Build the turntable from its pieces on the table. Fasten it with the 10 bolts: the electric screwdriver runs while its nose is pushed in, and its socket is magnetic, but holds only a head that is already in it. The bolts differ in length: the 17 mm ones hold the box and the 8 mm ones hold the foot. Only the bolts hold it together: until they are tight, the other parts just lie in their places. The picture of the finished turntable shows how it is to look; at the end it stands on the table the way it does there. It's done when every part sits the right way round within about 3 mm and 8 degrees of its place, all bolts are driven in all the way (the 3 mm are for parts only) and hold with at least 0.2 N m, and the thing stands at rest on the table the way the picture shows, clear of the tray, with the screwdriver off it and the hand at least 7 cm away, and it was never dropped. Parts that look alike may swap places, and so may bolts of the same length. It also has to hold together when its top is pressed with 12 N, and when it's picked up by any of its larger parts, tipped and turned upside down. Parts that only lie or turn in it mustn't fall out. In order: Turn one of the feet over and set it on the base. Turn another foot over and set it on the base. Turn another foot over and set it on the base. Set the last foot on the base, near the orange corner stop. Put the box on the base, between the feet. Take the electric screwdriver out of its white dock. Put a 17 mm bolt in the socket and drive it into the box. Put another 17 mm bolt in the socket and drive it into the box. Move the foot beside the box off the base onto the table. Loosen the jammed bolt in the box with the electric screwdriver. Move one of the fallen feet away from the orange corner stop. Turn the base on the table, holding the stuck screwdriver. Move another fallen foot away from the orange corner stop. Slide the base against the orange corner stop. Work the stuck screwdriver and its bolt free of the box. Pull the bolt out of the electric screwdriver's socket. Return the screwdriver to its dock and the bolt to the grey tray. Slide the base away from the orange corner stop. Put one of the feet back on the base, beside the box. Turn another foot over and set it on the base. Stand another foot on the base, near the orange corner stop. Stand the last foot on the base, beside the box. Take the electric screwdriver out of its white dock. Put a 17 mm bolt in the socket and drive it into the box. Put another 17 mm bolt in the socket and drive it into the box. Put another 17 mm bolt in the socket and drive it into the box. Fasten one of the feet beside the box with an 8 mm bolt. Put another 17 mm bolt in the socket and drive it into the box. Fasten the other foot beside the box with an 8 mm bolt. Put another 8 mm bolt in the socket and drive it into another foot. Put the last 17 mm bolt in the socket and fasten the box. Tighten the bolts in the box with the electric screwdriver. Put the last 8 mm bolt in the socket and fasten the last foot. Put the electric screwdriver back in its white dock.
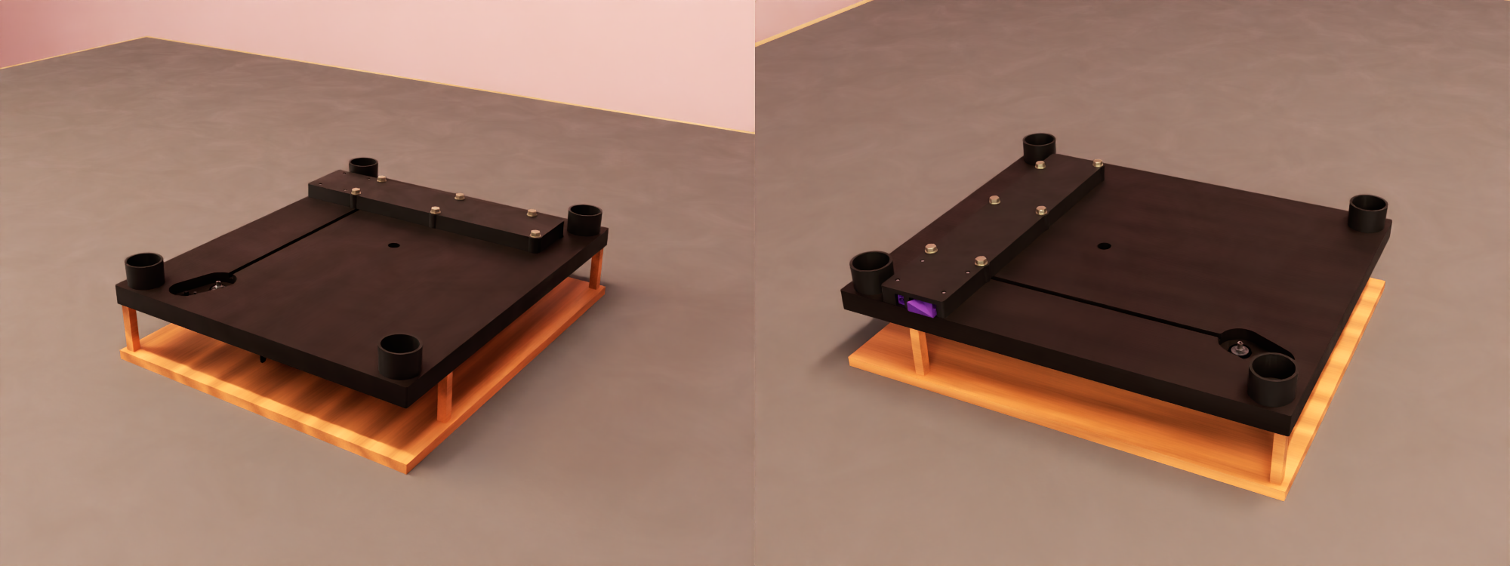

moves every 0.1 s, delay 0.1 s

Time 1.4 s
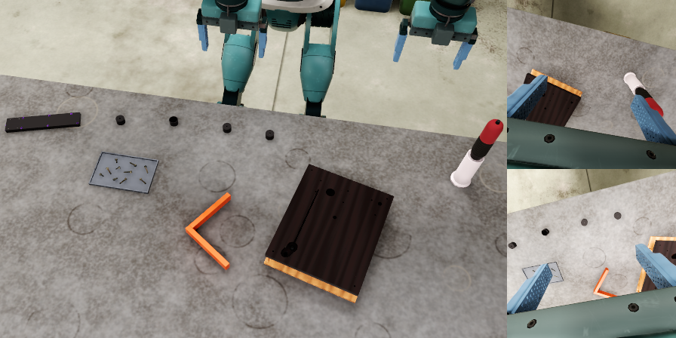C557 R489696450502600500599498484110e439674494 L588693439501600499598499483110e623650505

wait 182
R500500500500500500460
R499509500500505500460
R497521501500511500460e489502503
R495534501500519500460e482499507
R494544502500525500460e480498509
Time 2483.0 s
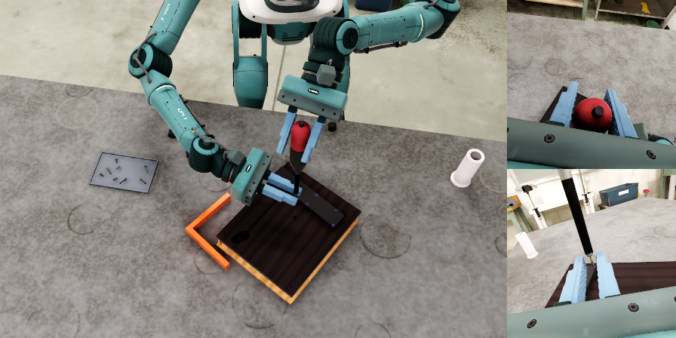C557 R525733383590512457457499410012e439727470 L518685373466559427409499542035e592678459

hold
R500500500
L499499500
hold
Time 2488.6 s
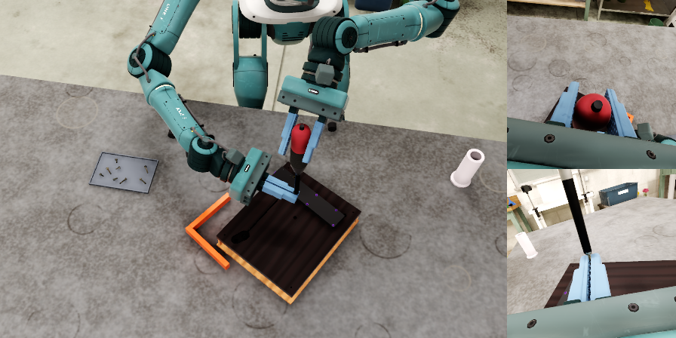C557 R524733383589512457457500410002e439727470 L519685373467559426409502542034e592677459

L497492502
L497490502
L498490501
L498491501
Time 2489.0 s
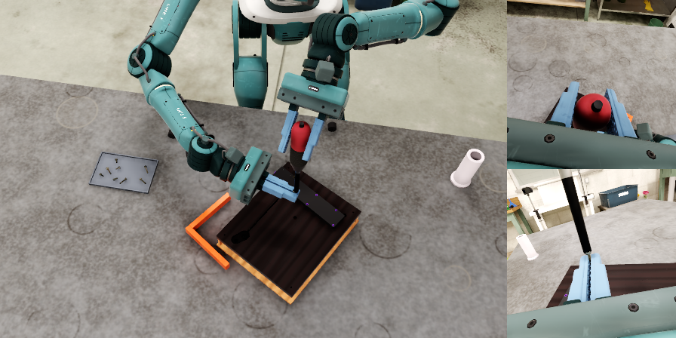C557 R524732383590511457457500410002e439727470 L519683373468560427409502542034e591676459

hold
hold
hold
hold
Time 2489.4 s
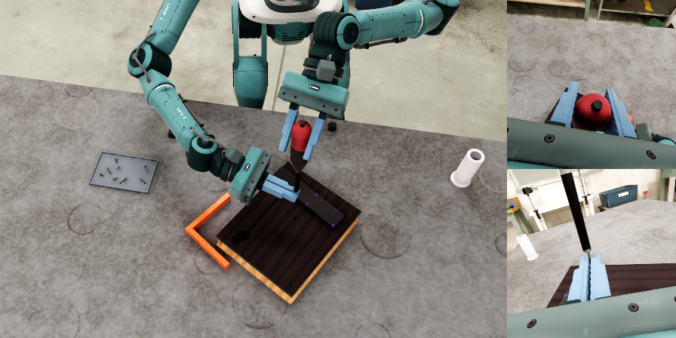C557 R524732383590511457457500410002e439727470 L519683373468560427409502542034e591675459

hold
hold
hold
hold
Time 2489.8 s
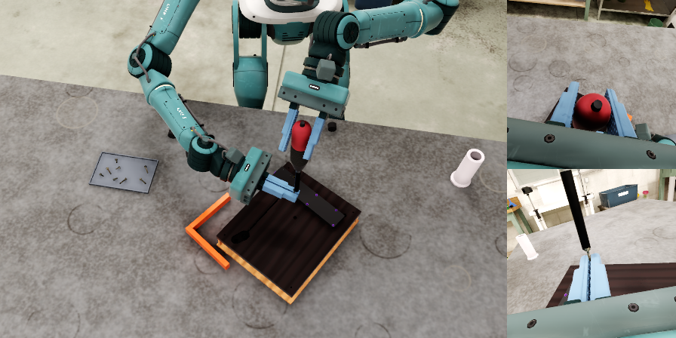C557 R524732383590511457457499410002e439727470 L519683373468560427409502542034e591675459

hold
hold
hold
hold
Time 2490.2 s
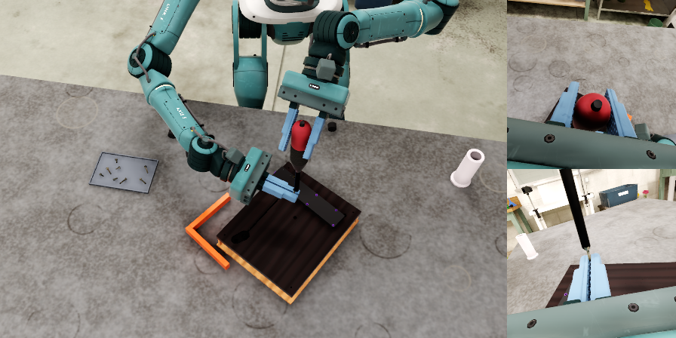C557 R524732383589511457457499410002e439727470 L519682373468560427409502542034e591675459

hold
hold
hold
hold
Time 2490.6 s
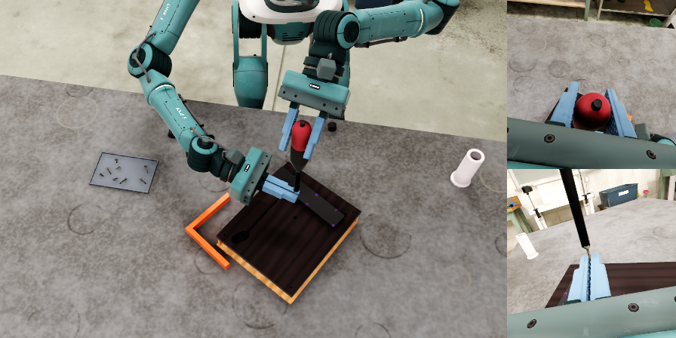C557 R524733383590512457457499410002e439727470 L519682373468560427409502542034e591675459

hold
hold
hold
hold
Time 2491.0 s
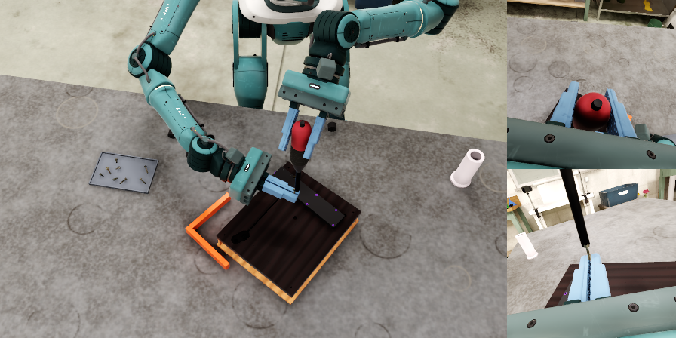C557 R524733383590512457457499410002e439727470 L519682373468560427409502542034e591675459

hold
hold
hold
L497498502
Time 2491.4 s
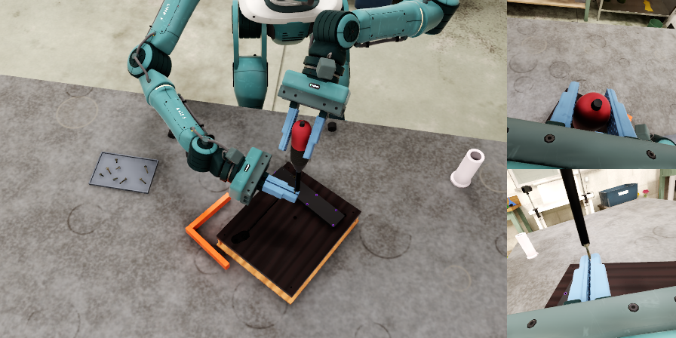C557 R524733383590512457457499410002e439727470 L519682373468559426409503542034e591675459

hold
hold
hold
hold
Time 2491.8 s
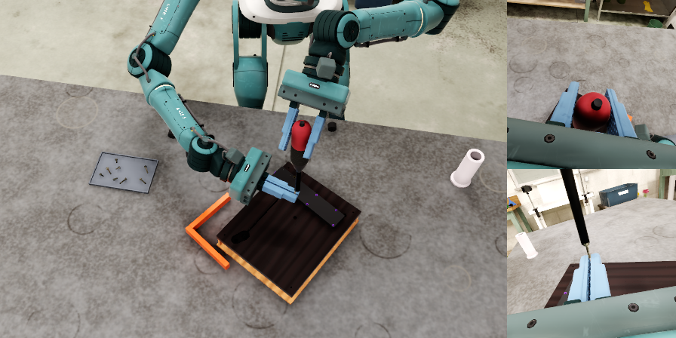C557 R524733383590512457457499410002e439727471 L519682373468559426409503542034e591675459

hold
hold
hold
hold
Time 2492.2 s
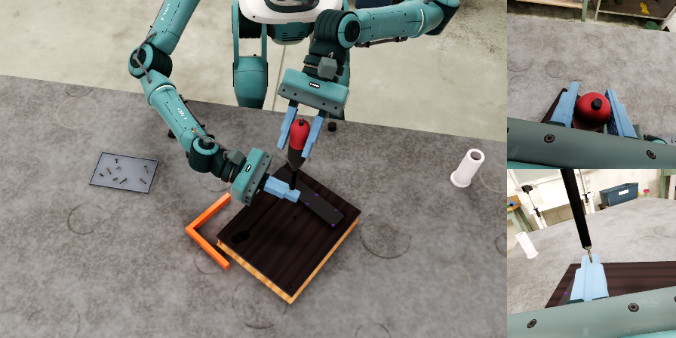C557 R525733383590512457457499410000e439728470 L518682373466559427409499542034e591675459

hold
hold
hold
hold
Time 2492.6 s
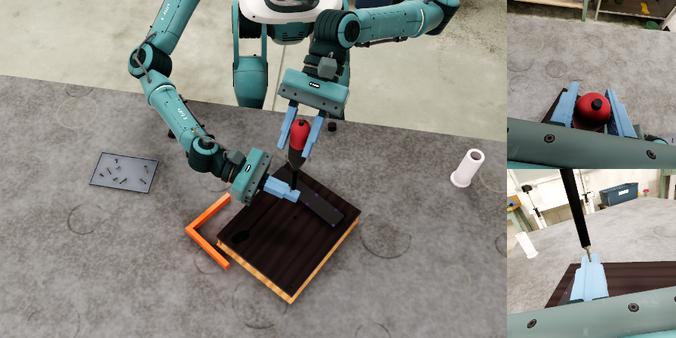C557 R525733383590512457457499410000e439727470 L518682373466559427409499542034e591675459

hold
hold
hold
hold
hold
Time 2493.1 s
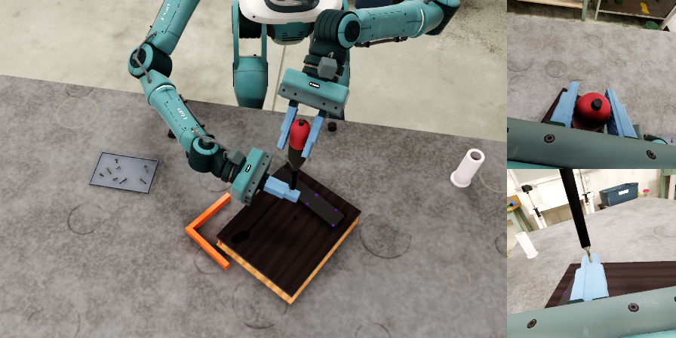C557 R525733383590512457457499410000e439728470 L518681373466559427409499542034e591675459

hold
hold
hold
hold
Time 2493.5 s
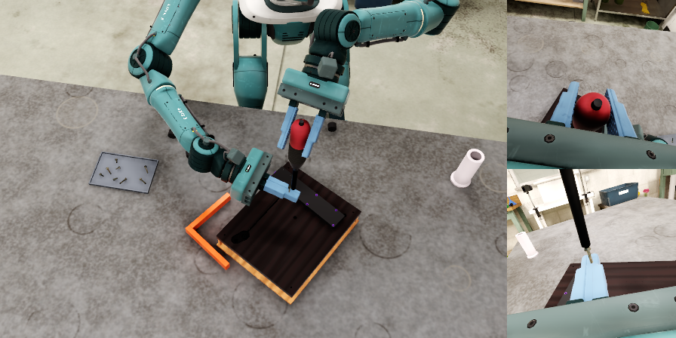C557 R525733383590512457457499410000e439728470 L519681373466559427409499542034e591675459

hold
hold
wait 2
L500501500
R500500500 L500499500
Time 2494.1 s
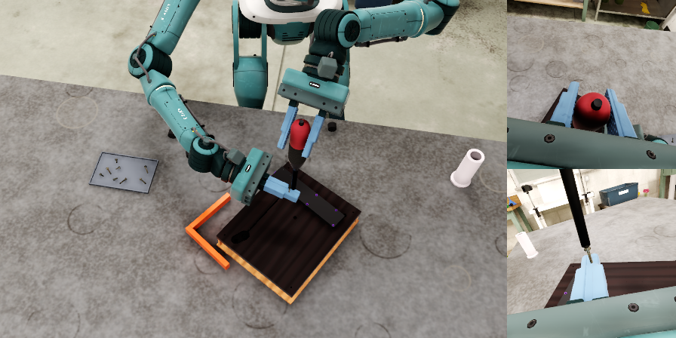C557 R525733383590512457457499410000e439728470 L519681373466559427409499542034e591675459

hold
hold
L500499501
hold
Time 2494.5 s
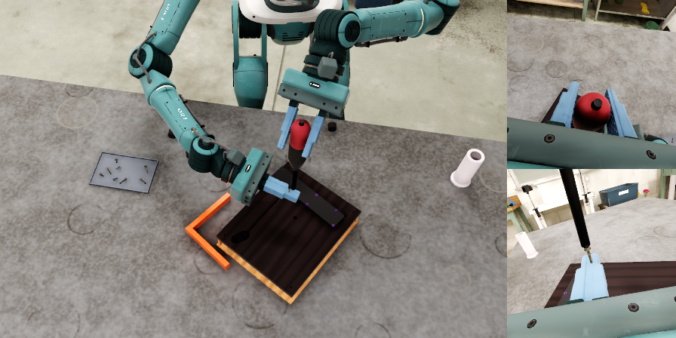C557 R525733383590512457457499410000e439728470 L518681373466559427409499542034e591675459

hold
hold
hold
hold
hold
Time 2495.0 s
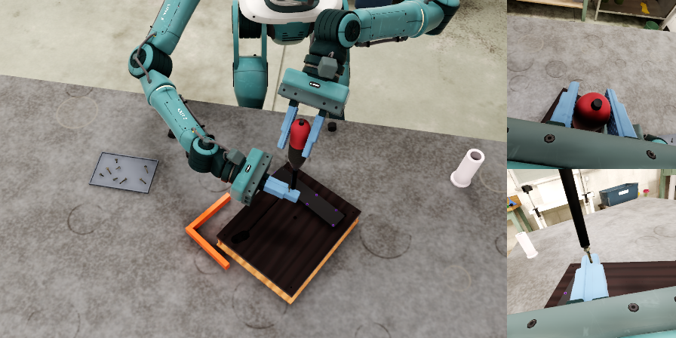C557 R525733383590512457457499410000e439728470 L519681373466559427409499542034e592675459

hold
hold
hold
hold
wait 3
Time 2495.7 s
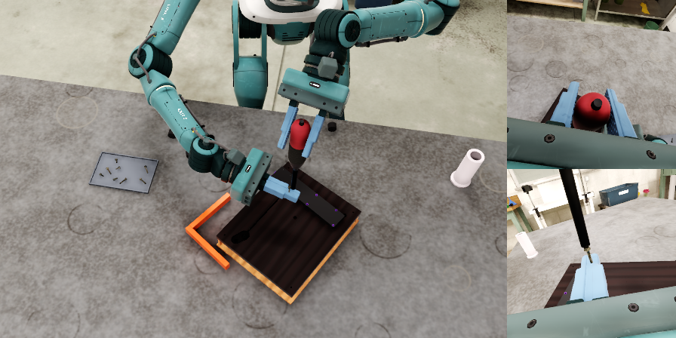C557 R525734383590512457457499410000e439728470 L519681373466559427409499542034e592675459

hold
hold
hold
hold
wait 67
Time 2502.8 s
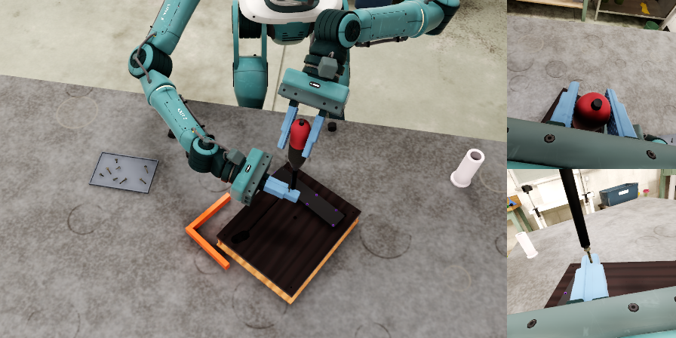C557 R525734383590512457457499410000e439728470 L519681373466559427409499542034e592675459

hold
hold
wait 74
L500500500
hold
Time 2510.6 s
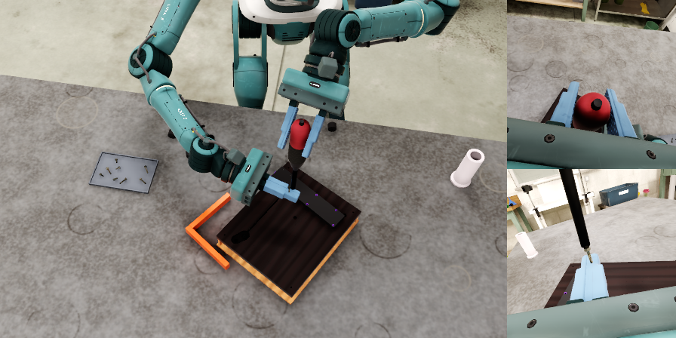C557 R525734383590512457457499410000e439728470 L519681373466559427409499542034e592675459

hold
hold
hold
hold
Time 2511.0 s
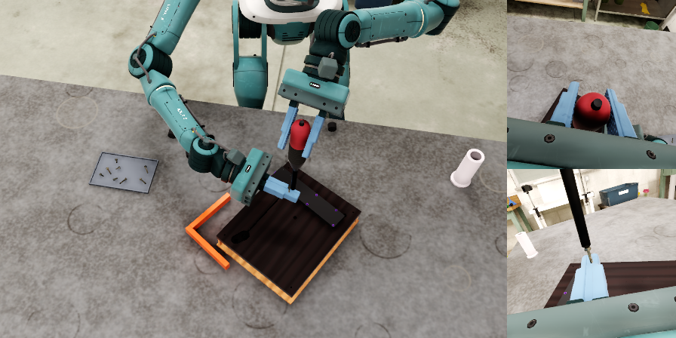C557 R525734383590512457457499410000e439728470 L519682373466559427409499542034e592675459

hold
hold
hold
hold
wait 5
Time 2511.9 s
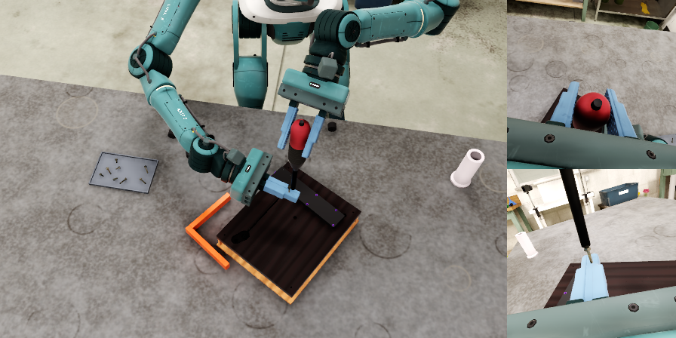C557 R525734383590512457457499410000e439728470 L519682373466559427409499542034e592675459

hold
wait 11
L500500501
hold
hold
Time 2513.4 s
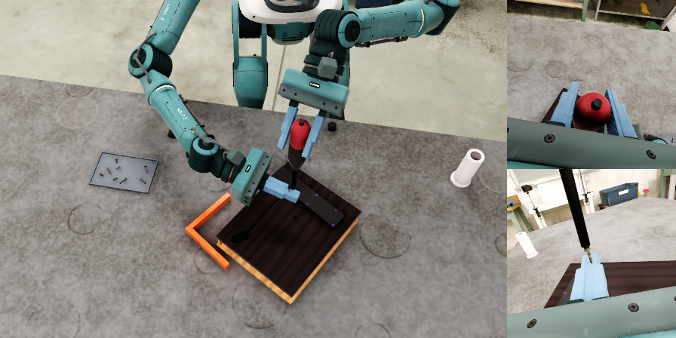C557 R525734383590512457457499410000e439728470 L519682373466559427409499542034e592675459

hold
hold
L500500500
hold
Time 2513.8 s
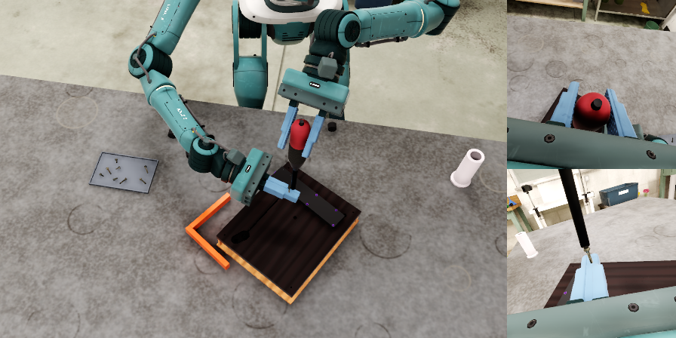C557 R525734383590512457457499410000e439728470 L519682373466559427409499542034e592675459

L500500500500500500500
hold
hold
hold
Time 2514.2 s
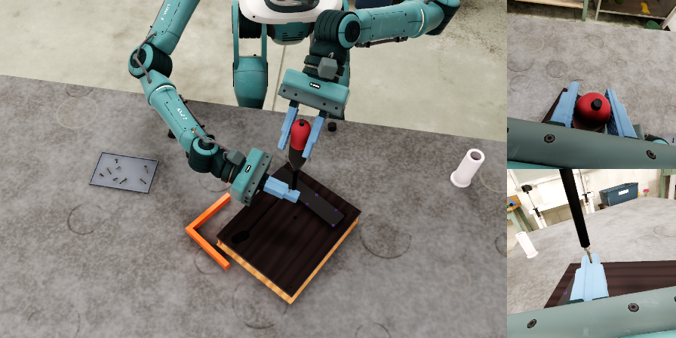C557 R525734383590512457457499410000e439728470 L519682373466559427409500542034e592675459

hold
hold
hold
hold
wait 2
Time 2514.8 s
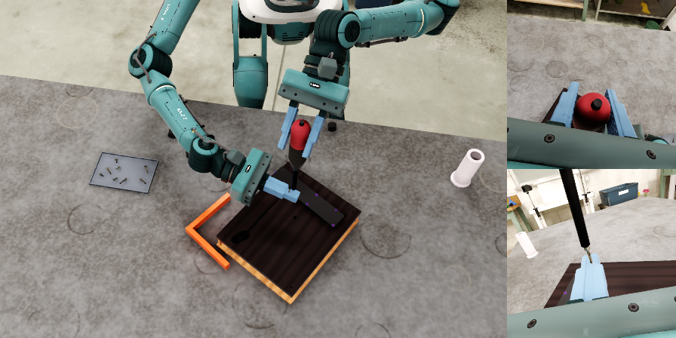C557 R525734383590512457457499410000e439728470 L519682373466559427409500542034e592675459

hold
hold
hold
hold
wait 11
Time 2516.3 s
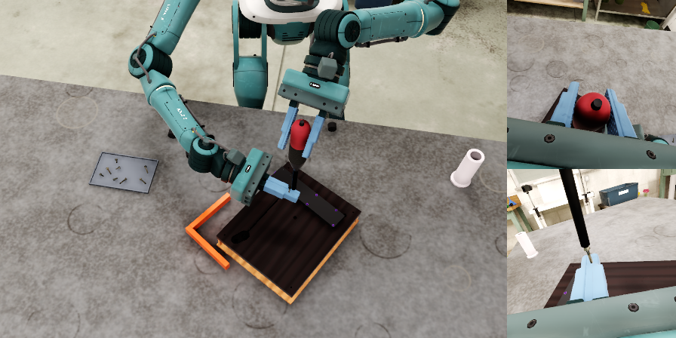C557 R525734383590512457457499410000e439728470 L519682373466559427409500542034e592675459

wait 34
B499499500
B492496500
L499500501 B480490500
B468483500
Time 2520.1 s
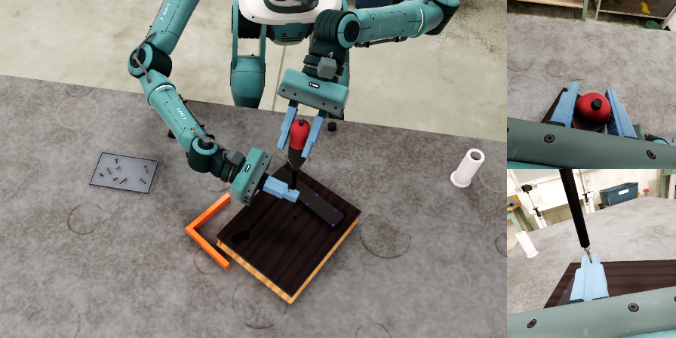C557 R524734384590512457457499410000e439728472 L518682374466559427409499542034e591675460

B458477500
B451474500
B449473501
B450474501
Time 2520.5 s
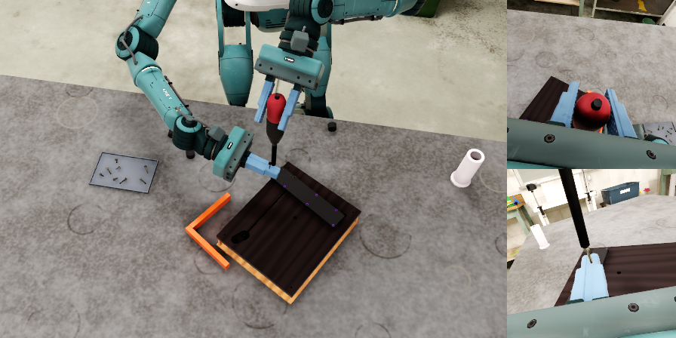C557 R511734404590512457457499410000e424728493 L505682393466559427409500542034e576675482

B456476500
B464481500
B476487500
B489494500
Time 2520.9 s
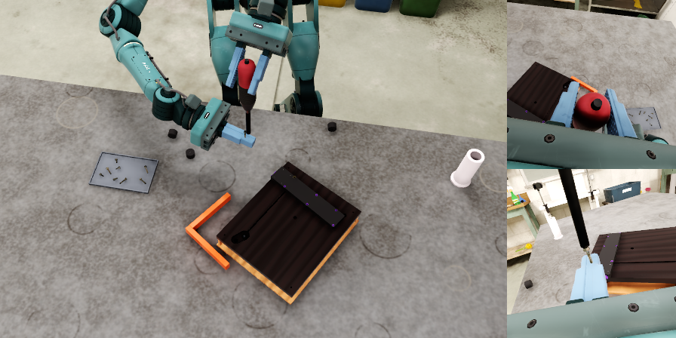C557 R500733421590512457457499410000e414728509 L494682411466559427409500542034e566675498

hold
R501500499
hold
hold
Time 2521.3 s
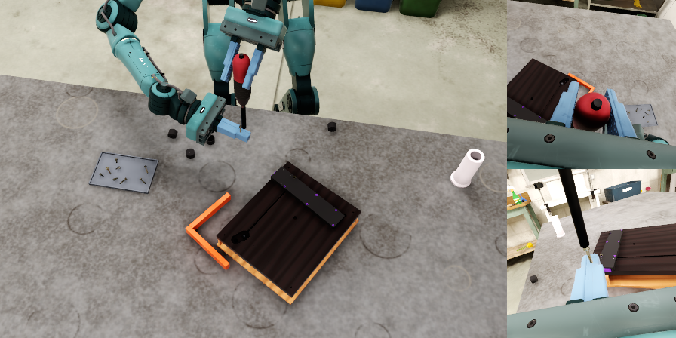C557 R499734422590512457457499410000e414728509 L493682412466559427409500542034e566675498

hold
hold
hold
hold
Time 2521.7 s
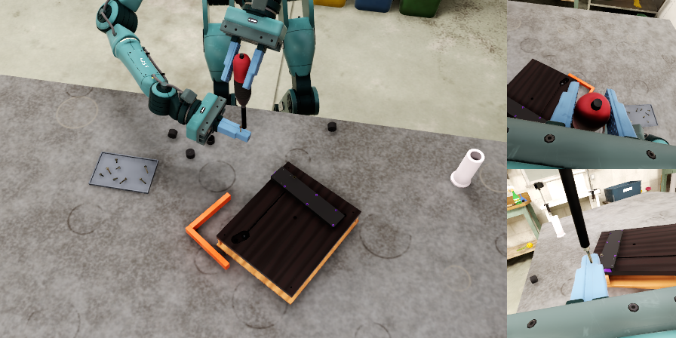C557 R499734422590512457457499410000e414728509 L493682412466559427409500542034e566675498

hold
R500500500 L500499500500500500500
hold
hold
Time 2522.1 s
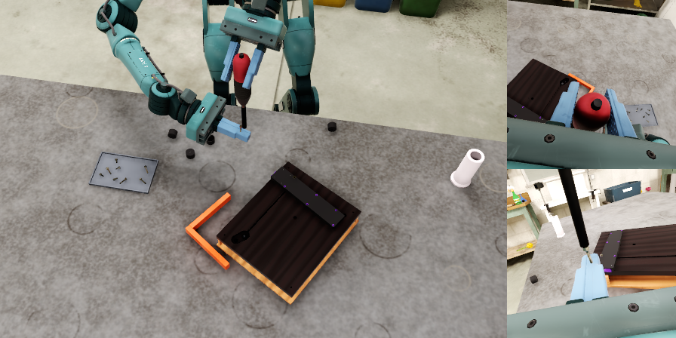C557 R499734422590512457457499410000e414728509 L493682412466559427409500542034e566675498

hold
hold
hold
hold
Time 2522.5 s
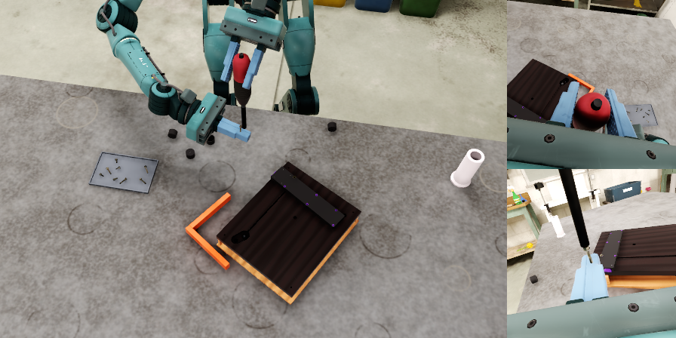C557 R499734422590512457457499410000e414728509 L493682412466559427409500542034e566675498

hold
hold
hold
hold
hold
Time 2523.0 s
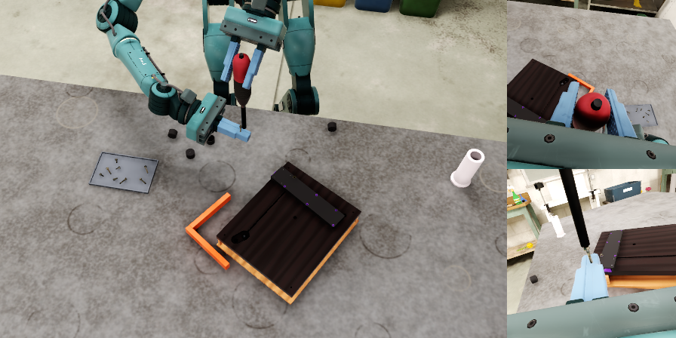C557 R499734422590512457457499410000e414728509 L493682412466559427409500542034e566675498

hold
hold
hold
L500499501
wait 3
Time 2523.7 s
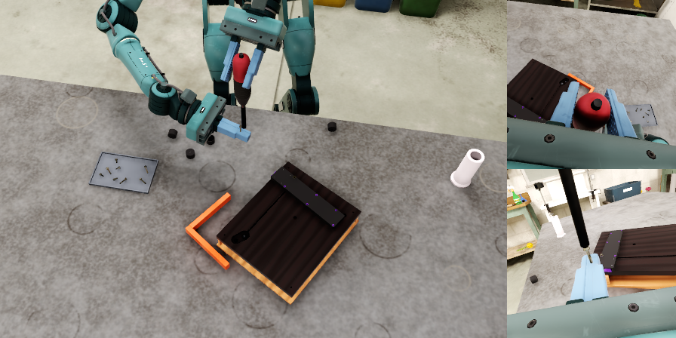C557 R499734422590512457457499410000e414728509 L493682412466559427409500542034e566675498

hold
hold
hold
hold
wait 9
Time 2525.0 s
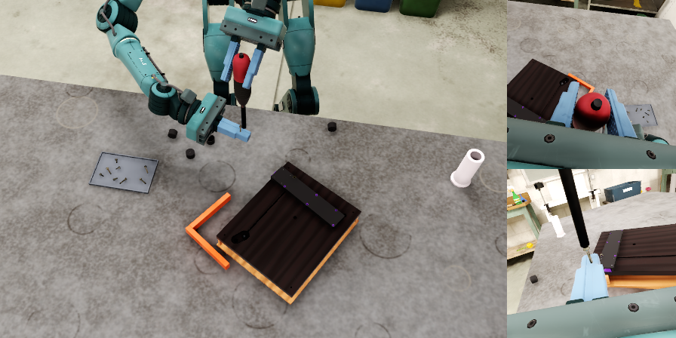C557 R499734422590512457457499410000e414728509 L493682412466559427409500542034e566675498

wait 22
L500500500
hold
hold
hold
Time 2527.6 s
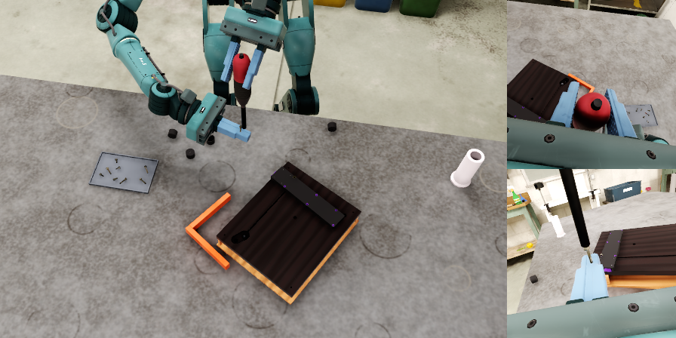C557 R499734422590512457457499410000e414728509 L493682412466559427409500542034e566675498

hold
hold
hold
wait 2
R500500500 L500501501
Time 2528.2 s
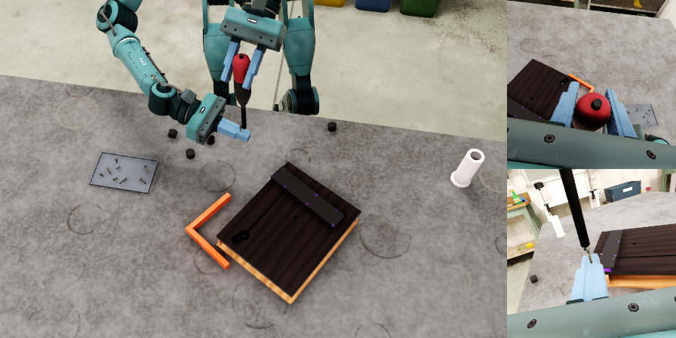C557 R499734422590512457457499410000e414728509 L493682412466559427409500542034e566675498

R500505500 L500505501
R500513500e500514500 L500514500e500515500
R500521501e498523499 L500521500e499524500
R501524500e497527499 L500525500e499526501
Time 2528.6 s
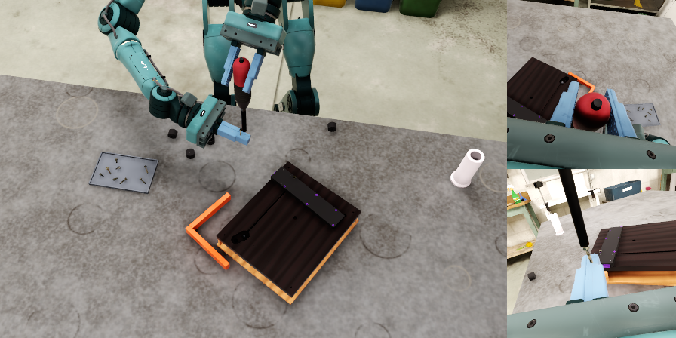C557 R499740422590512457457499410000e414733510 L493688412466559427409500542034e566681498

R500521500e498525498 L500521500e499523501
R500517500e498521498 L500518501
R500510500 L500511500
hold
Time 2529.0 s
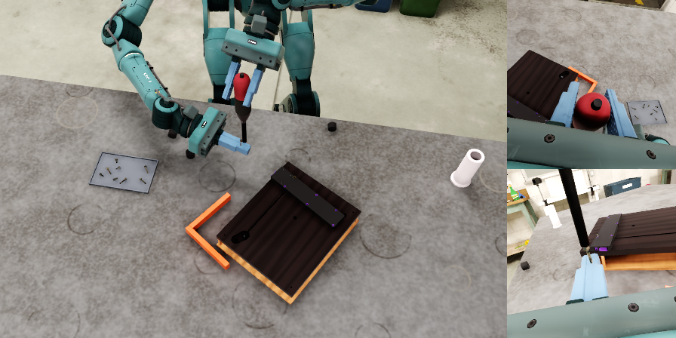C557 R499747422590512457457499410000e414740509 L493696412466559427409500542034e566689498

L500499501
hold
hold
hold
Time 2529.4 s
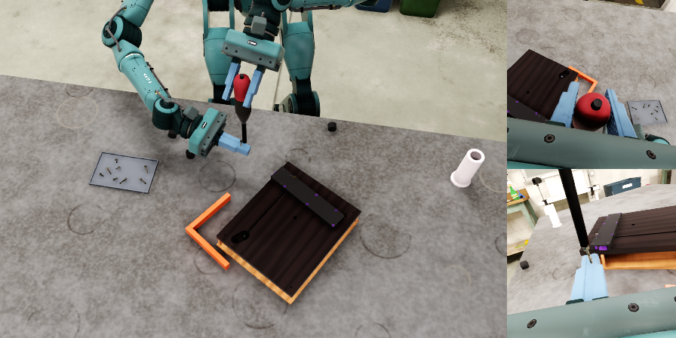C557 R499748422590512457457499410000e414741509 L493696412466559427409500542034e566689498

hold
hold
hold
hold
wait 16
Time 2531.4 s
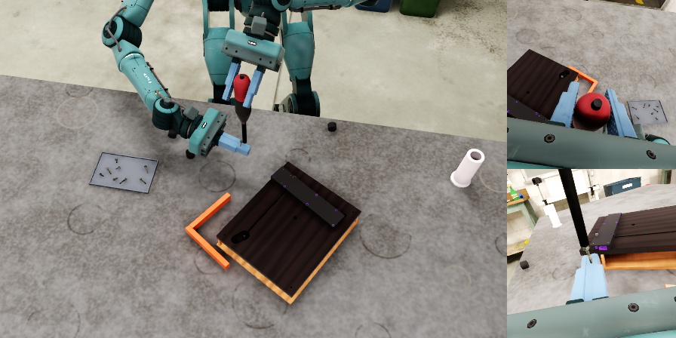C557 R499748422590512457457499410000e414741509 L493696412466559427409500542034e566689498

hold
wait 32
L499499500
L498499500
hold
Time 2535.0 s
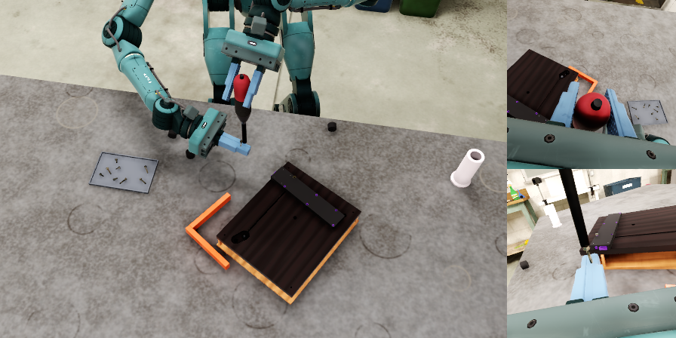C557 R499748422590512457457499410000e414741509 L493696412466559427409500542034e566689498

L498499500
hold
hold
hold
